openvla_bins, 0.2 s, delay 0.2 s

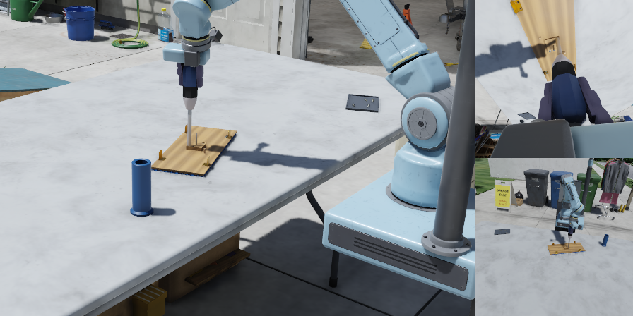R -95 -182 1792, 0 85 52, -97 -13 22, 33. Base. Camera 680, 4 -93 -37

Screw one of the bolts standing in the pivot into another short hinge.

128 124 127 128 128 128 0 128 128 128
